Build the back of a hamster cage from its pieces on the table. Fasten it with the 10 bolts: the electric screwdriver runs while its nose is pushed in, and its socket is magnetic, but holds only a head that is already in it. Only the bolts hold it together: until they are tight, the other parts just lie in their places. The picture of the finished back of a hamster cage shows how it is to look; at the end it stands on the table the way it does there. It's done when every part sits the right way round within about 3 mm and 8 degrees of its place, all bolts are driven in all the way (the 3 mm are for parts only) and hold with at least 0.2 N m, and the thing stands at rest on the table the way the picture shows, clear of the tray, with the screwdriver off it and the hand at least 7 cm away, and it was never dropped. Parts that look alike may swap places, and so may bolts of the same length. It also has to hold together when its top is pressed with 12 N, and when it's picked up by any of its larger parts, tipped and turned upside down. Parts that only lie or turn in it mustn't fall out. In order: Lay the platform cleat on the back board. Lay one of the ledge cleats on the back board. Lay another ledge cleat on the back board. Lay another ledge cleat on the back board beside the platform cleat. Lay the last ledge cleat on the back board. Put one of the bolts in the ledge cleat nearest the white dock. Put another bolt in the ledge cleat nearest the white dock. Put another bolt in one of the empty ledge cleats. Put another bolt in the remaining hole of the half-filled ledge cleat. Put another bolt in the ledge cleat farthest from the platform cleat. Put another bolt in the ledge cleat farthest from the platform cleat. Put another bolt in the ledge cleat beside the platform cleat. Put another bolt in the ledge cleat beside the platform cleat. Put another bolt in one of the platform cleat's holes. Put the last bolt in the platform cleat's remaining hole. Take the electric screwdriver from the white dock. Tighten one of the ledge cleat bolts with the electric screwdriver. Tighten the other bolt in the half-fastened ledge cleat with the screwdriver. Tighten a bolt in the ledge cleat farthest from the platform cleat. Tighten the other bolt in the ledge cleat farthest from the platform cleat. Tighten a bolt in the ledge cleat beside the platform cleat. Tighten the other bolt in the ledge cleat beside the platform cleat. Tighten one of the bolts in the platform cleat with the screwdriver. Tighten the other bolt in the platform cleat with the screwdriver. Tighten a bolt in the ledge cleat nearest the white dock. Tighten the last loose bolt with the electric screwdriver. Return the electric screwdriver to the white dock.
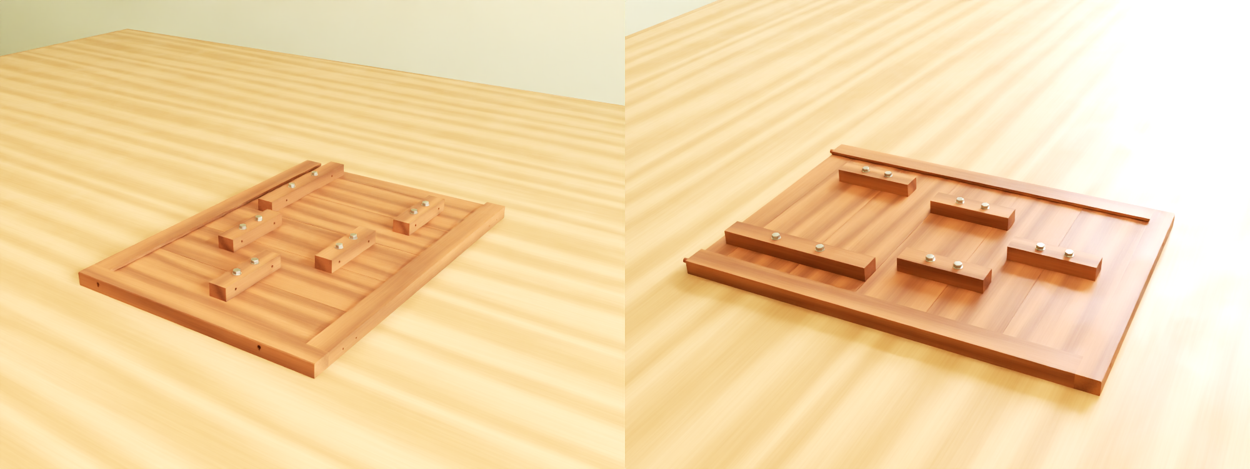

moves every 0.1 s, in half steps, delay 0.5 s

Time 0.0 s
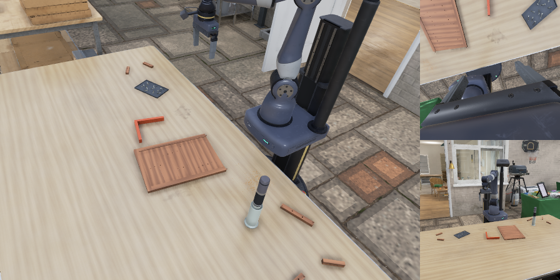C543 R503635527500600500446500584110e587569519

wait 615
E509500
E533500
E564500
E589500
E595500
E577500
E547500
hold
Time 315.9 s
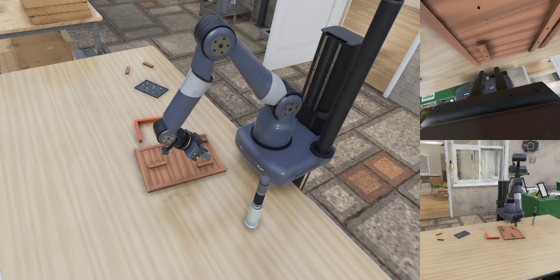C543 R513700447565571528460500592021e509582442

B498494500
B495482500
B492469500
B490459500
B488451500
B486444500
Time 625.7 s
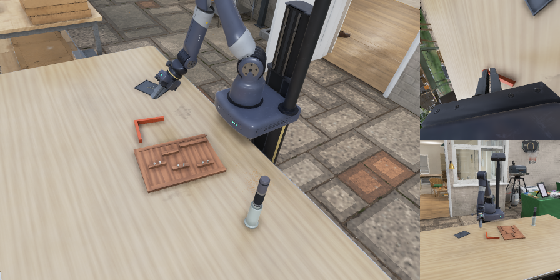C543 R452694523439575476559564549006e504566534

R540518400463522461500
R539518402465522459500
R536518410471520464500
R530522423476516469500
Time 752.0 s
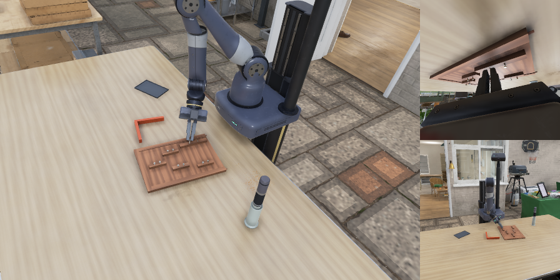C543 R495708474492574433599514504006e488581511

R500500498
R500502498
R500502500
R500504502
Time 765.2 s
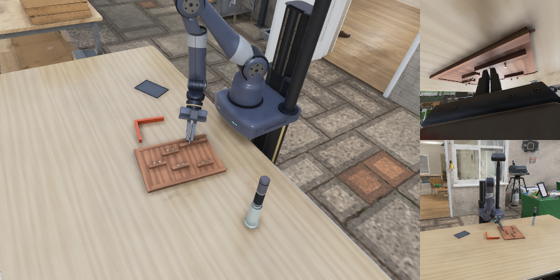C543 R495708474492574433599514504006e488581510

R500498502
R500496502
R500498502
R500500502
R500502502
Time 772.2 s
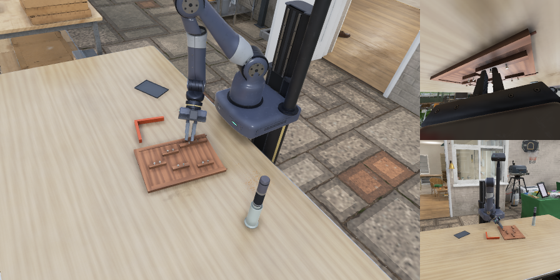C543 R494709474492575434599514504013e487581511

hold
hold
hold
hold
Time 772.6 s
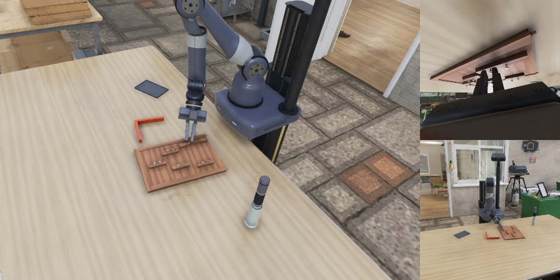C543 R494709474492575434599514504013e487581511

hold
hold
hold
hold
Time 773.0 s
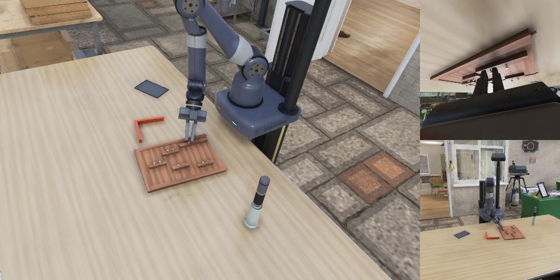C543 R494709474492575434599514504013e487581511

hold
hold
hold
hold
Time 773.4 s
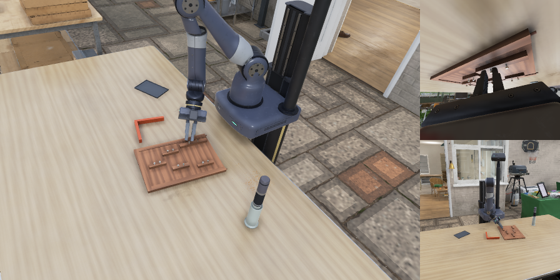C543 R494709474492575434599514504013e487581511

hold
hold
hold
hold
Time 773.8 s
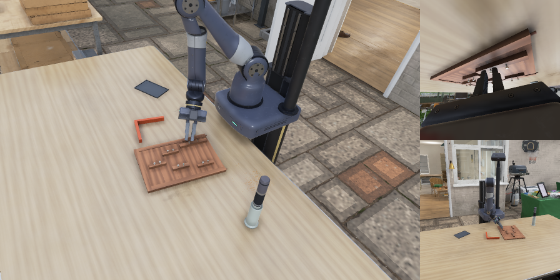C543 R494709474492575434599514504013e487581511

hold
hold
hold
hold
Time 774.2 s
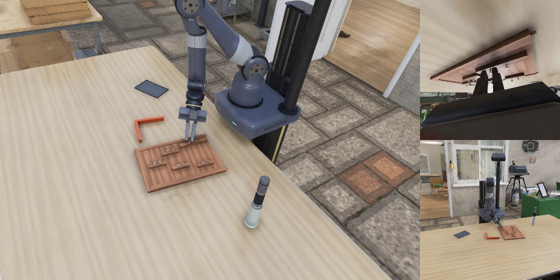C543 R494709474492575434599514504013e487581511

hold
hold
hold
hold
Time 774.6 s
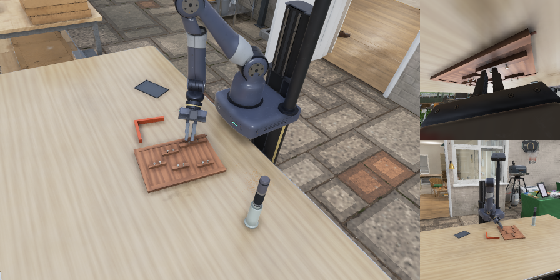C543 R494709474492575434599514504013e487581511

hold
hold
hold
hold
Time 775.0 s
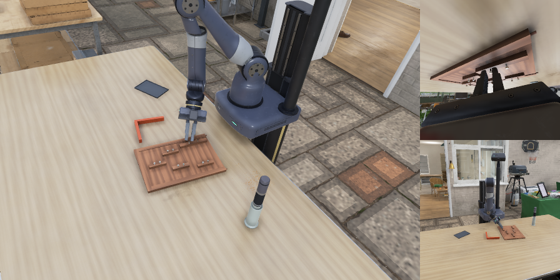C543 R494709474492575434599514504013e487581511

hold
hold
hold
hold
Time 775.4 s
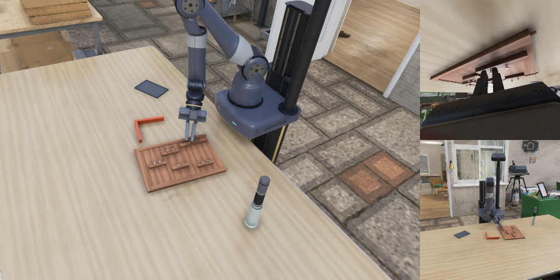C543 R494709474492575434599514504013e487581511

hold
hold
hold
hold
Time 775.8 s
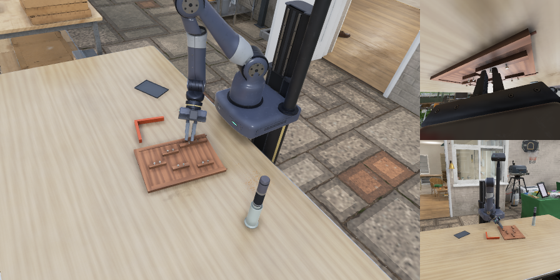C543 R494709474492575434599514504013e487581511

hold
hold
hold
hold
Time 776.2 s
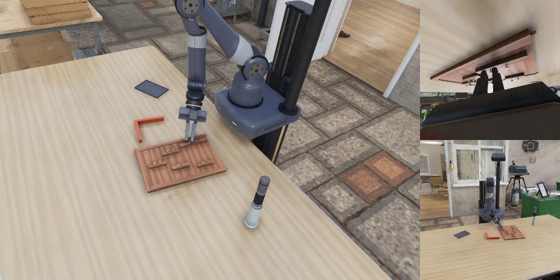C543 R494709474492575434599514504013e487581511

hold
hold
hold
hold
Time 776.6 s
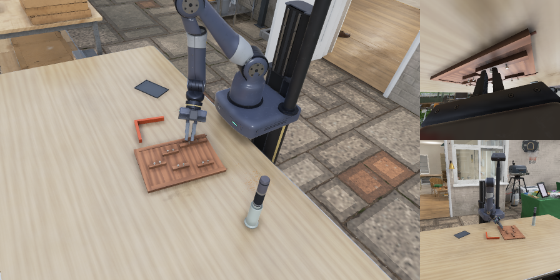C543 R494709474492575434599514504013e487581511

hold
hold
hold
hold
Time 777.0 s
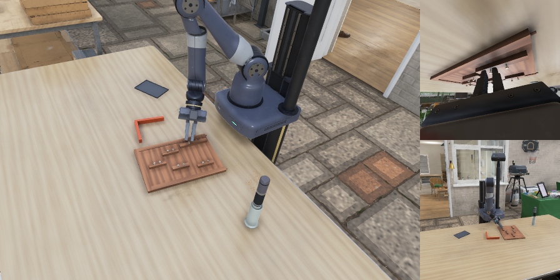C543 R494709474492575434599514504013e487581511

hold
hold
hold
hold
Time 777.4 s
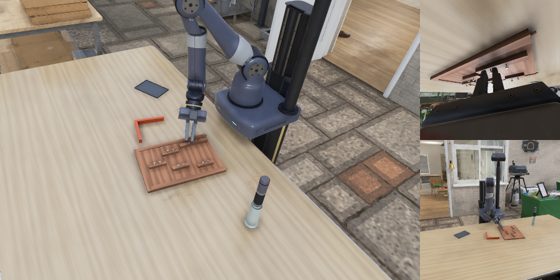C543 R494709474492575434599514504013e487581511

hold
hold
hold
hold
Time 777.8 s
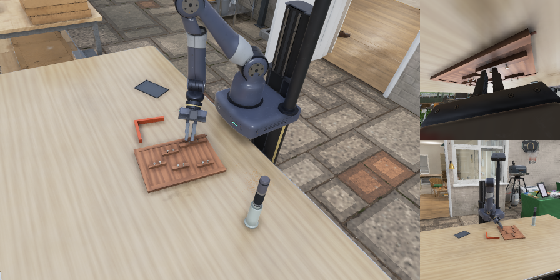C543 R494709474492575434599514504013e487581511

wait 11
R500498500
R500494500
R502484498500498502500
R505474495498494502503
R510460487495488505500
R517446478492480511505
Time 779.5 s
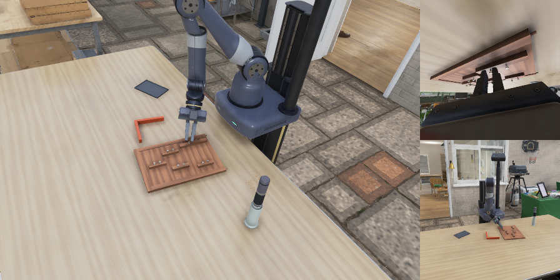C543 R494709474492575434599514504013e487581511

R525432467490468517500
R530422458487456520506
R535418450484446526500
R540418445482440532505
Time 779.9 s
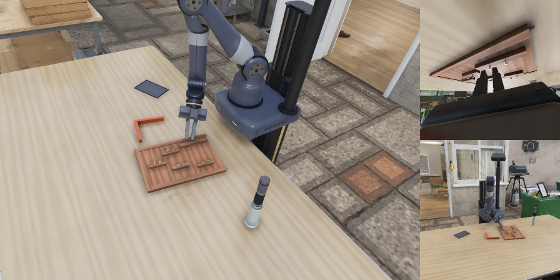C543 R495706474493574433599515506016e490578511

R542416443483436536500
R542416443483434536506
R542416445485432538500
R539416449487432541506
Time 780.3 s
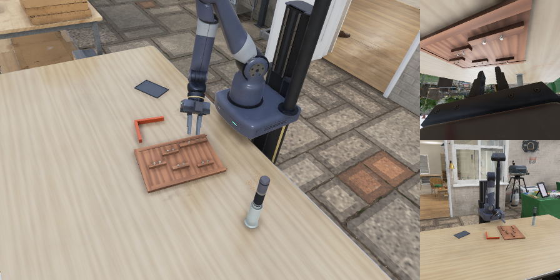C543 R499692467501569428592527527027e504567511

R539416451487430541500
R539416451489430541506
R537420450490432543500
R537422450490432543504
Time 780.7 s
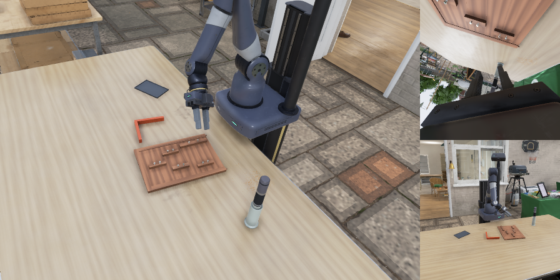C543 R509671453522562425555556562038e528556511

R539430451494434542500
R539440449497434540500
R542456443501436536500
R542476439506438533500
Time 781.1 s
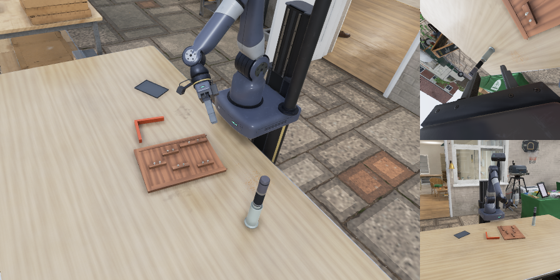C543 R517656443537565434506569572050e539553514

R545494433508440531500
R546508429510442530505
R546516425512444532500
R544518425512450534500
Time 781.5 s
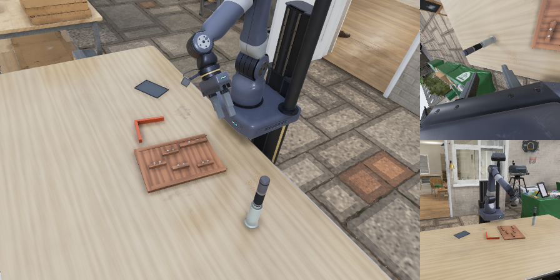C543 R525640432543576452449565557054e546552516

R547518423510452534497
R547516423508456533500
R540518429504462531500
R533520438502470529500
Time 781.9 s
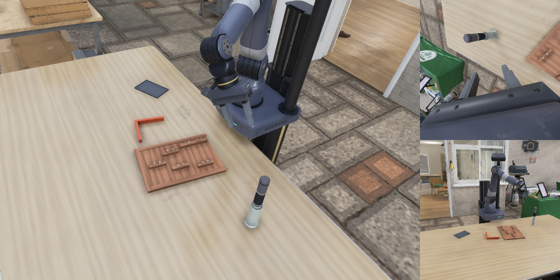C543 R535638417539589477415545529055e544554502

R524520453501478522500
R521518466500484516500
R513514480499492510500
R505510493499496506500
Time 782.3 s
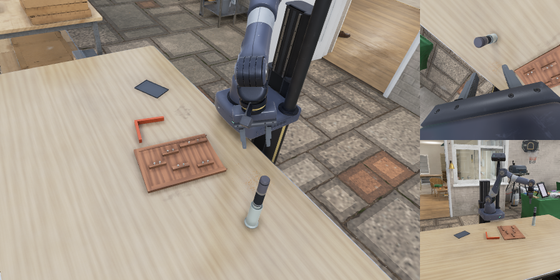C543 R545643400520598496402520497056e547562483

R500506500
R500502502
hold
hold
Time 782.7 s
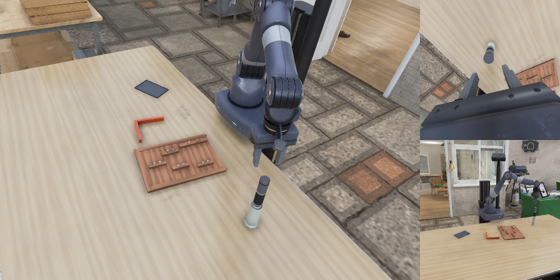C543 R551647389503600500402503479056e552569471

hold
hold
hold
hold
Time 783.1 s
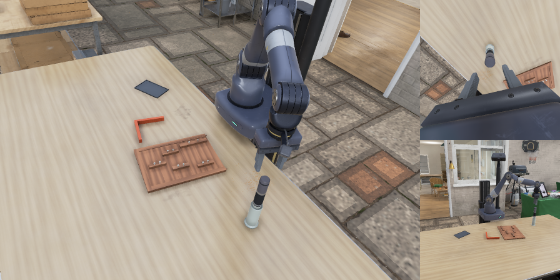C543 R552649387500600500403500478056e553570470

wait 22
R500500502
R500506500
R498514498500502498497
R499524496500502498507
R499534496500500500504
R501544496
R500550498500500502497
R498556500
R498556502500500500497
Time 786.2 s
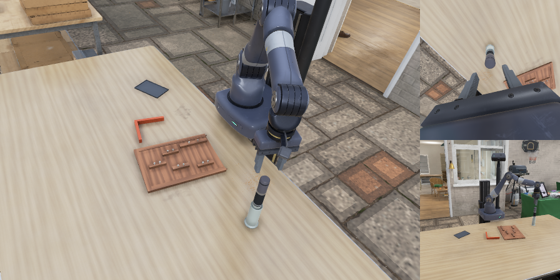C543 R552650387500600500402500478056e553570469

R499556504
R500550502498500500497
R500540502
R500528502
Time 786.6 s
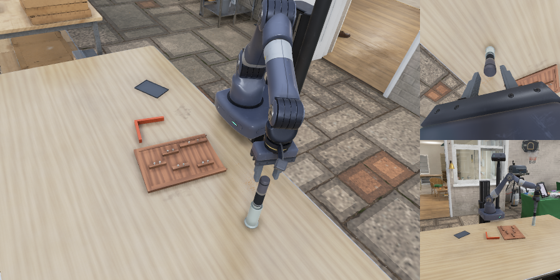C543 R552661386500600500402500478047e553574465

R500516502
R500508502500500500460
hold
R500500502
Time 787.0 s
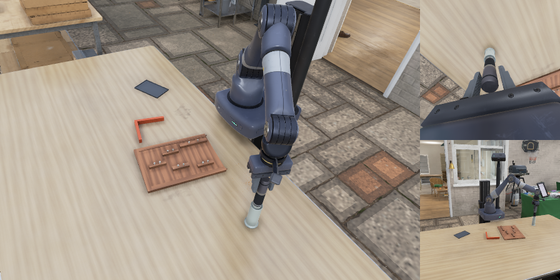C543 R552673386500600500402500478041e553577461

hold
hold
hold
hold
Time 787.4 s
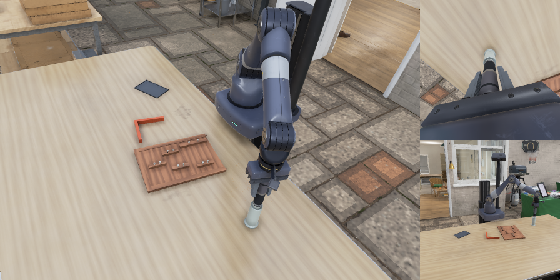C543 R552677386500600500402500478032e553578460

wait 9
R500496502
R500490502
R500478502
R500462502
R500444502
R500430502500500498500
R498422502
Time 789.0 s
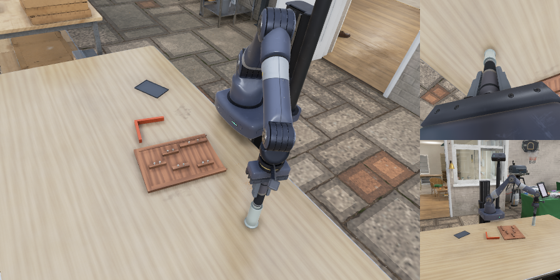C543 R552677386500600500402500478030e553578460

R496418503
R489420511
R477432519498498500500
R462450531498498502500
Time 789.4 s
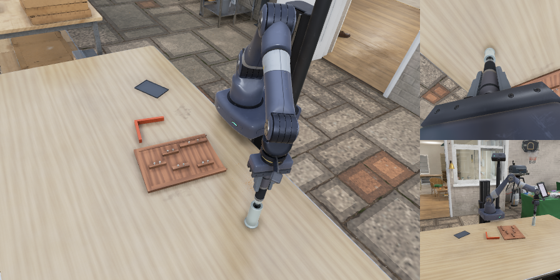C543 R552668386500600500402500478030e553576463

R448464543498498502500
R434480554498498500500
R423490560496496499500
R419500564
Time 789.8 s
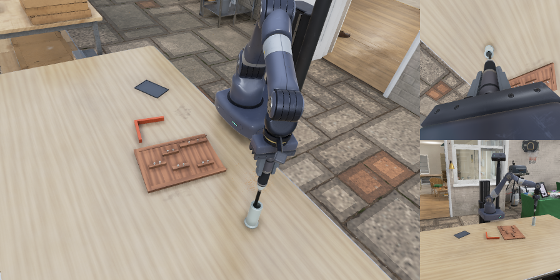C543 R550651387501600500402501478030e552571468

R421508564
R423518562500500502500
R423522564
R423526564502502500500
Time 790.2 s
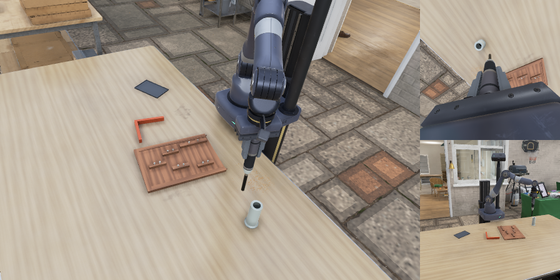C543 R538645396501600498403500476030e548565477

R423528562
R423530562502502500500
R425530565502502500500
R425532563504502501500
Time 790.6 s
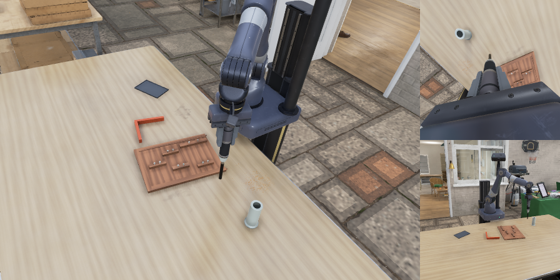C543 R520649410500600497403499475030e543560487

R430532557
R441532549502502500500
R454532540
R468530528
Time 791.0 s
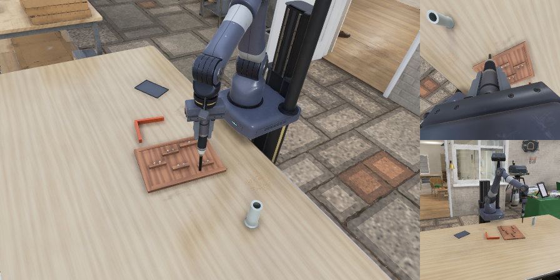C543 R502656425501600498403500477030e536559492

R482524516
R493514507
R499508504
hold
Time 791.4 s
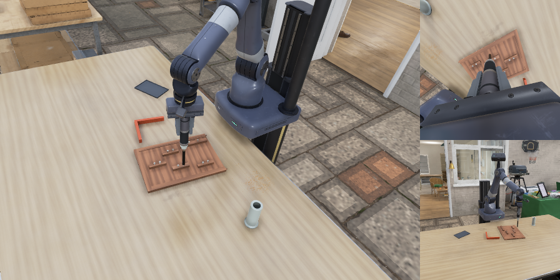C543 R489663434501600499402501478030e532560493

R500500502
hold
hold
hold
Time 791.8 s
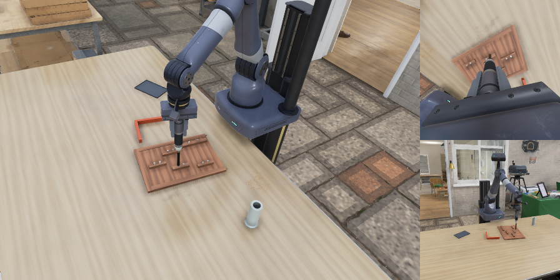C543 R486668437501600500402501478030e528561492

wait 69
R501498504
R501500508
R498502512
R498502514
R498502512
R498502512
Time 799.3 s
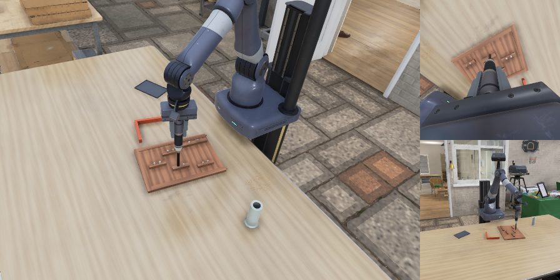C543 R486669437501600500402500478030e528561492

R501504508
R501504504
R502506502
R500506502
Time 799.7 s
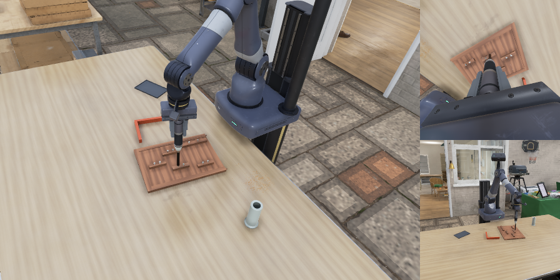C543 R486670439501600500402500478030e528561493

R500508502
R500510502
R502510502
R502510502
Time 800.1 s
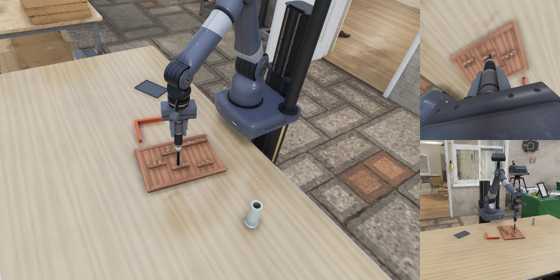C543 R485671440501600500402500478030e528561493

hold
R500508502
hold
R500508502
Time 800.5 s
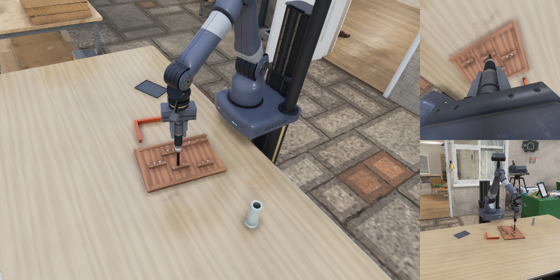C543 R485672440501600500402501478030e527561492

hold
hold
hold
R502508502
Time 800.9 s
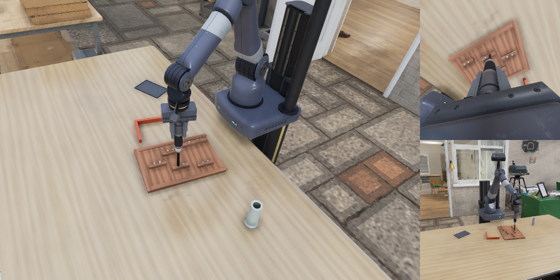C543 R485673440501600500402500478030e527562492

hold
hold
hold
hold
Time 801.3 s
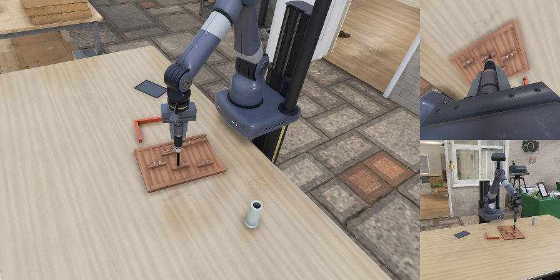C543 R485673440501600500402501478030e527562492

R500508502
hold
hold
hold
